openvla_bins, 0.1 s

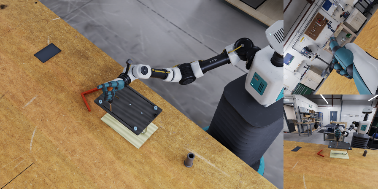R -149 25 1597, 2 77 -64, -100 -4 -8, 0, tips 54 100 78, 22 32 65, 5 28 62, -11 29 65, -28 37 70. Base. Camera 1703, 5 -58 -81

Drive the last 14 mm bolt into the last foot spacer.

128 128 128 128 128 128 0 128 128 128 128 128 128 128 128 128 128 128 128 128 128 128 128 128 128
